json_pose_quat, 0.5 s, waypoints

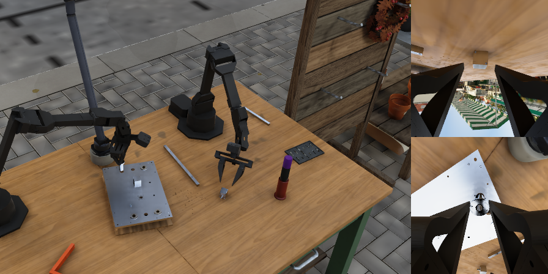R 156 -7 862, -1 0 -100, -68 73 0, 27. L 435 295 804, 39 -66 -65, 86 51 -1, 46. Camera 1455 -764 2194, -58 52 -63, 63 77 7
{"right": {"position": [0.156, -0.007, 0.862], "rotation": [0.003, 0.368, -0.930, -0.001], "gripper": 0.027}, "left": {"position": [0.435, 0.295, 0.804], "rotation": [0.364, 0.447, 0.790, -0.210], "gripper": 0.046}}

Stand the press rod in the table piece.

{"right": {"position": [0.154, -0.006, 0.856], "rotation": [0.002, 0.365, -0.931, -0.006], "gripper": 0.017}, "left": {"position": [0.445, 0.279, 0.790], "rotation": [0.364, 0.443, 0.792, -0.211]}}
